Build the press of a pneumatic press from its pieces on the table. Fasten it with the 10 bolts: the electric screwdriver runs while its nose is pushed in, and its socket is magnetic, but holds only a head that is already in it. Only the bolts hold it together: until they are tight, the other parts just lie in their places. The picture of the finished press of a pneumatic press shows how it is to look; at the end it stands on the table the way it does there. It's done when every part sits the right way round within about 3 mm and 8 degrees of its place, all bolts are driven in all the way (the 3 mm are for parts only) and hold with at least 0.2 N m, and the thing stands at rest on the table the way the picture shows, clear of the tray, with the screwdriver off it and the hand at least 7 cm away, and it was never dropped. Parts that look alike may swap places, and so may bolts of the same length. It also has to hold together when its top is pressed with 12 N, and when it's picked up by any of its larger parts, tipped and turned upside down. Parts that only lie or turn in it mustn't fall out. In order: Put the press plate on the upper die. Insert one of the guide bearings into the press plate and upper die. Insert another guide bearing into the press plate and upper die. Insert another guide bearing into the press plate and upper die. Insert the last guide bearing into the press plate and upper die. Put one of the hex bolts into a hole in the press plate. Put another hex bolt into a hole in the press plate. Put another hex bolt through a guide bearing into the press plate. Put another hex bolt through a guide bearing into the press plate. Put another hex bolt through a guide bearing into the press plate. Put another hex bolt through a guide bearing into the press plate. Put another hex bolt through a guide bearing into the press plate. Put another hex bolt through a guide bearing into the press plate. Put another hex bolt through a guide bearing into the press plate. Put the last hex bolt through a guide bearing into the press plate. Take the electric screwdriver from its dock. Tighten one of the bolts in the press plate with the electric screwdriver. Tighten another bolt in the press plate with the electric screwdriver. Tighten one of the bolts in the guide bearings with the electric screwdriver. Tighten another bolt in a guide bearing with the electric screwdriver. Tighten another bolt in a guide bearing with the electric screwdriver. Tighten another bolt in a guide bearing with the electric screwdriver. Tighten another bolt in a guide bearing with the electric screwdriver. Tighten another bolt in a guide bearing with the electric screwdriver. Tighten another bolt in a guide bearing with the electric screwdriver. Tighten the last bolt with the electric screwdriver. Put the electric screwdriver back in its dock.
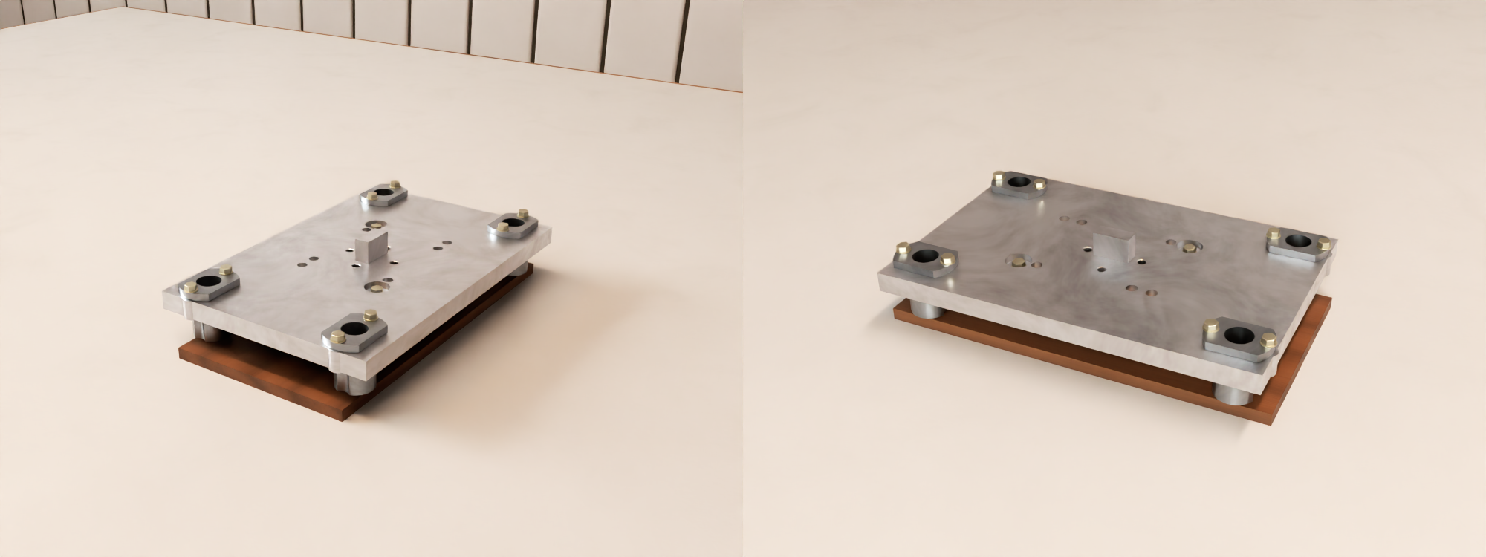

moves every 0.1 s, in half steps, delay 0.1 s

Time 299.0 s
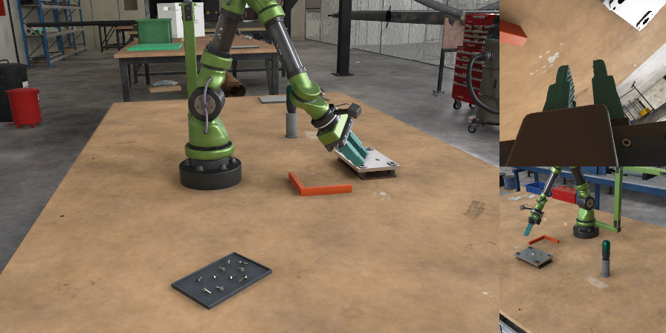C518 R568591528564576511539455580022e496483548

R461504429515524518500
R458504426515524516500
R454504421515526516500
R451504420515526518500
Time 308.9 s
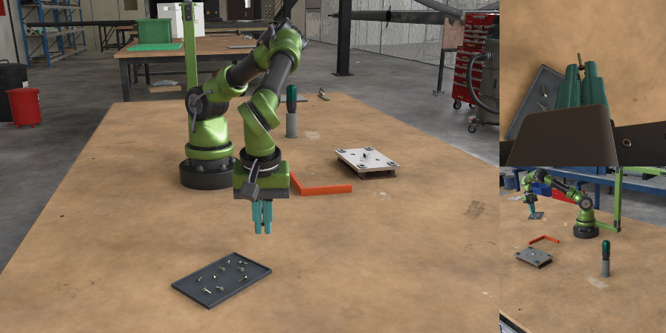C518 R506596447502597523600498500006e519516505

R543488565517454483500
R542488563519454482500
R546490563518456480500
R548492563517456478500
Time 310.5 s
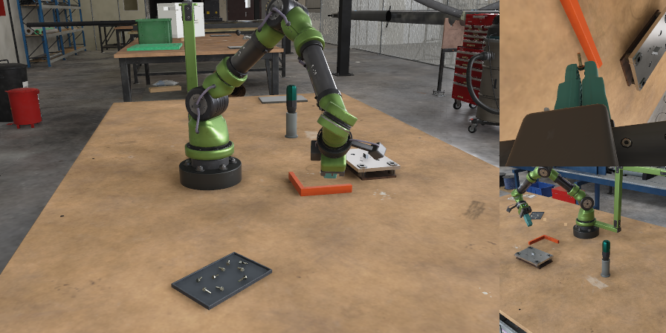C518 R545590505508569572504428569006e521504523

R546498563514470460500
R546500563514472460500
R546500563514472460500
R546500563514472458500
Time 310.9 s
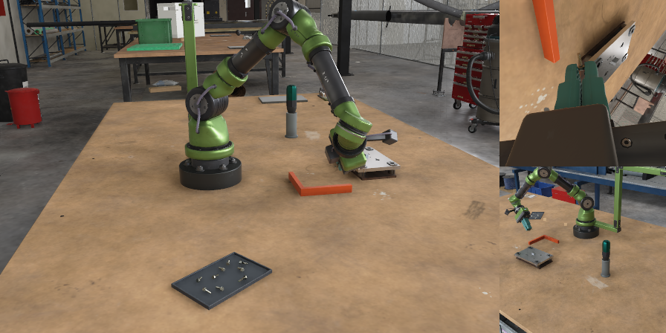C518 R554589517509559580471425559006e523505524

R545498566514474458500
R545498566513478456500
R545502564515480456500
R546504563515480456500
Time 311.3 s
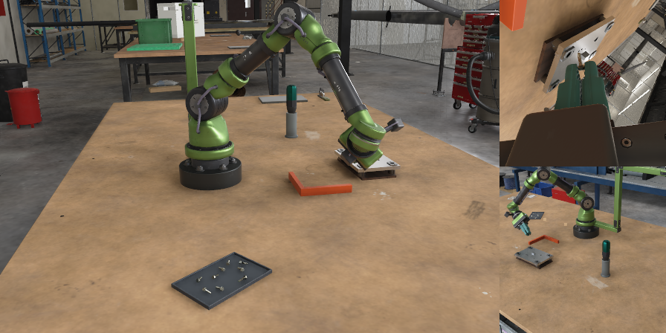C518 R565589534510546588434436541006e526507526

R549504565512480454500
R552504568512482454500e527526515
R550506568514486454500
R544508562512488454500
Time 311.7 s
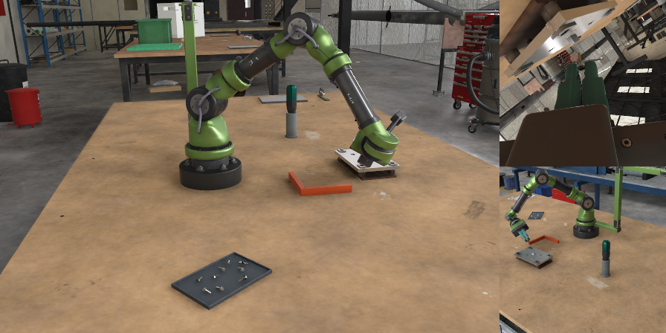C518 R576590548510533594411460523006e531512528

R538510554512490459500
R534510547509492464500
R529508540507494469500
R523508532506494476500
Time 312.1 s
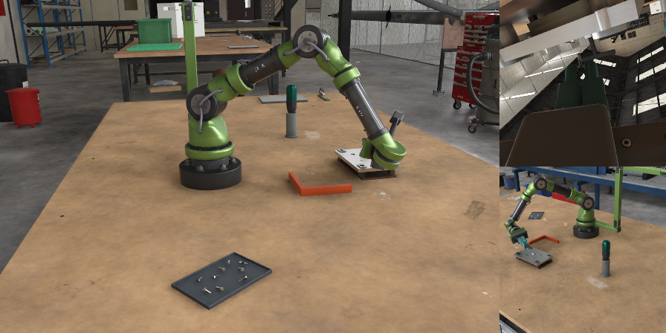C518 R584592560511522597402487514006e536519530

R518508525505496481500
R513510516504498488500
R508512510503500492500
R504512505
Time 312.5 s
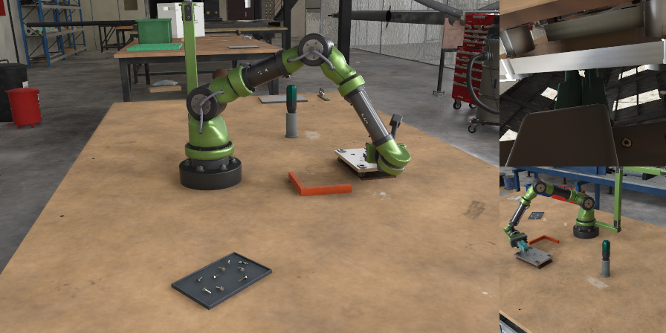C518 R588594565510517598401498511006e539523531

R500510500
hold
hold
hold
hold
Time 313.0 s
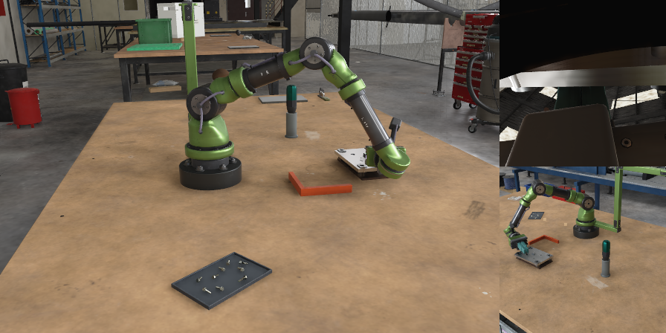C518 R588596565511516598401500511006e539525531

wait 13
R500502500
R498504501
R498506501
R500506500
hold
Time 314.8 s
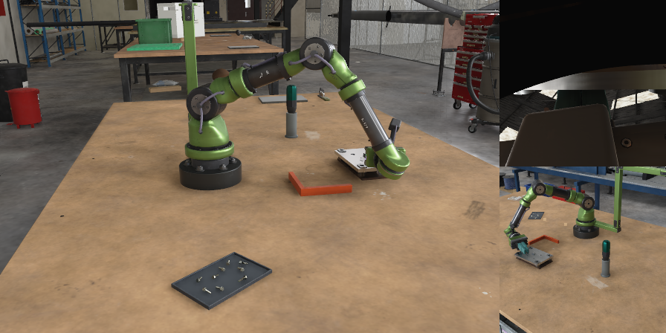C518 R588597565511516598401500511006e540526531

R502502499
R500502500
R501504502
hold
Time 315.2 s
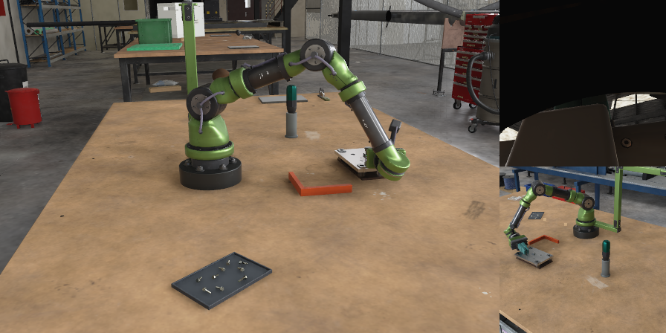C518 R588597565511516598401500511006e540526531

R500500500
R500498500
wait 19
R501500497
hold
R500502500
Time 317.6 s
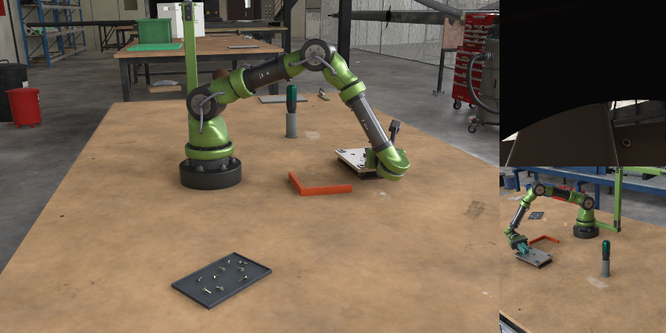C518 R588597565511516598401500511006e540526530

hold
R500500500
hold
R499500498
hold
R499502498
R500504500
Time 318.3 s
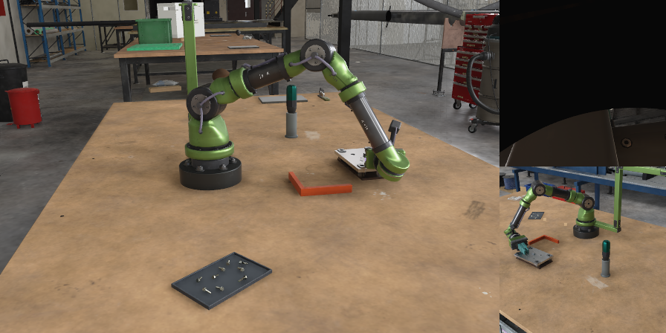C518 R588598565511516598401500511006e540526530

R500506500
hold
hold
hold
R499500498
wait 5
R500502500500500500506
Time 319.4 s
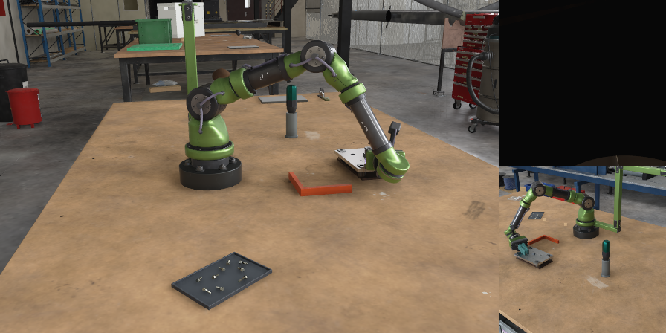C518 R588599565511516598401500511006e540527530

hold
hold
hold
hold
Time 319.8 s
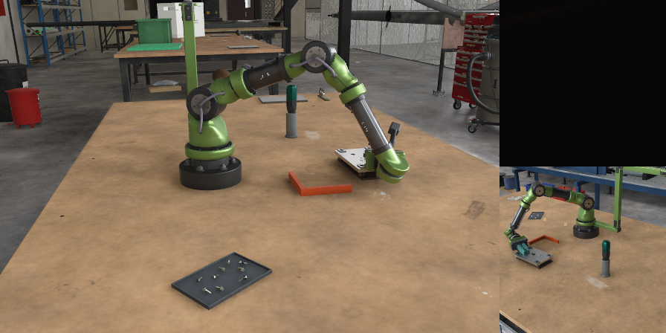C518 R588599565511516598401500511012e540527530

R500500500
hold
hold
hold
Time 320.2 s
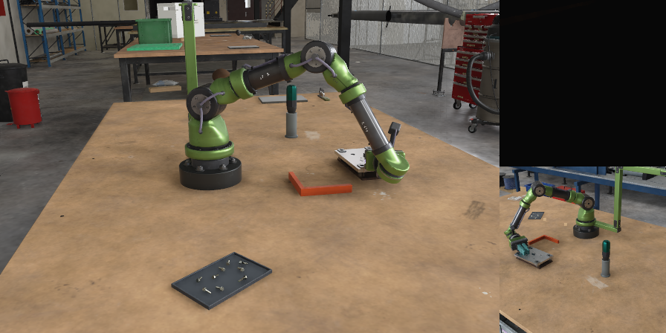C518 R588599565511516598401500511012e540527530

hold
hold
hold
hold
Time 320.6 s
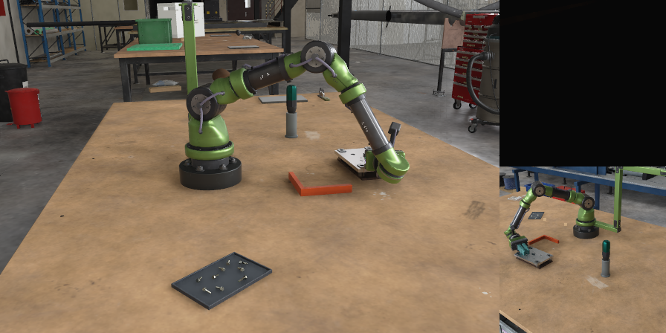C518 R588599565511516598401500511012e540527530

hold
hold
hold
hold
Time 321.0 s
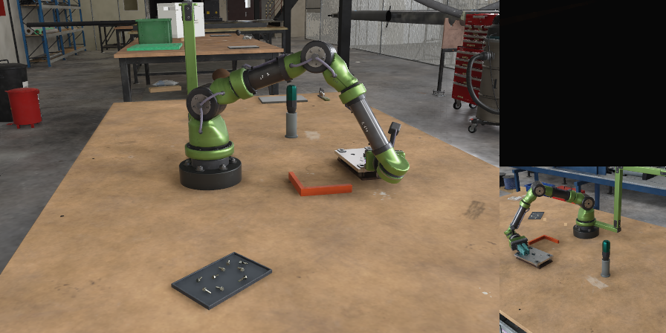C518 R588599565511516598401500511012e540527530

hold
hold
hold
hold
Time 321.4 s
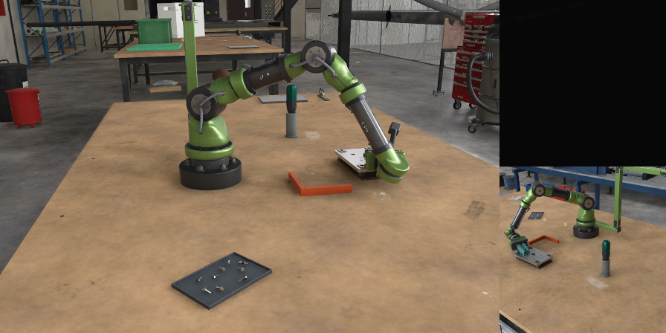C518 R588599565511516598401500511012e540527530

hold
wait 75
R500496500
R499490498
R496482495499502503500
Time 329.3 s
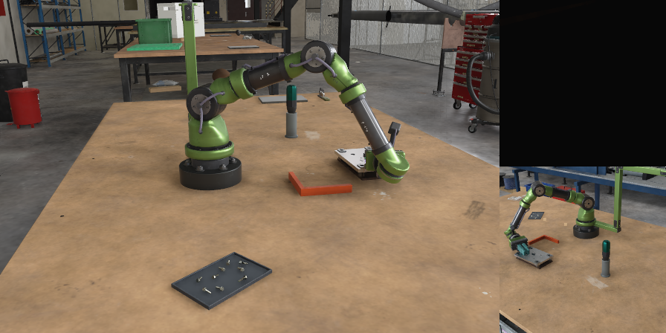C518 R588598565511516598401500511012e540527530

R492478490498504507510
R483480479500510515500
R473484465499516524500
R462486453498520533500
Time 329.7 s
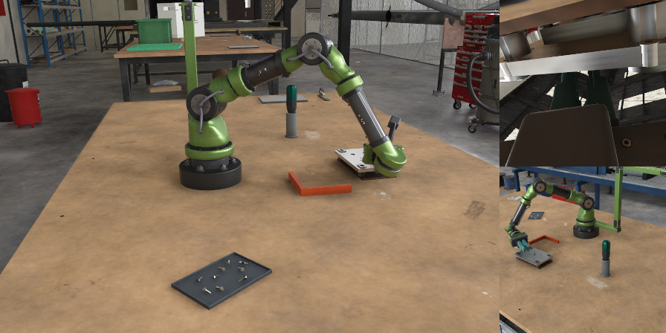C518 R587595563513517598401496514012e537522530

R454488443498526539500
R452490439501530540500
R451492440503530542500
R452494439503532542500
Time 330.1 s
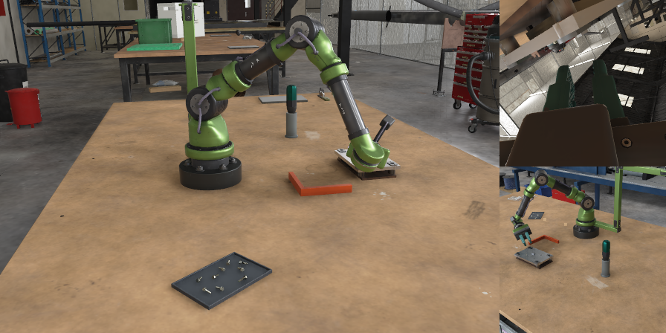C518 R576592550527524593411468534022e530513527

R452494439505534541500
R450494438508534538500
R449496436508536536500
R449498436509538535500
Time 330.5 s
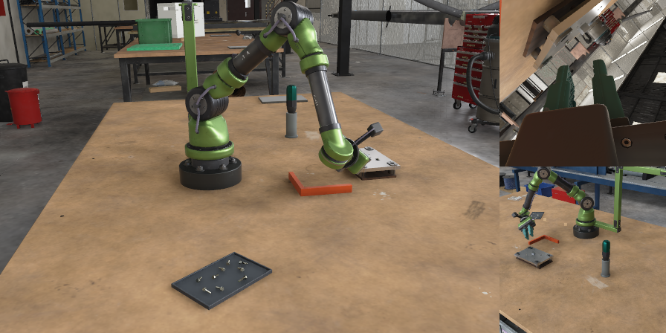C518 R566590537542530586437442552022e523506523

R450500438511538534500
R450502438512540532500
R452502437512540532500
R450502438512540530500
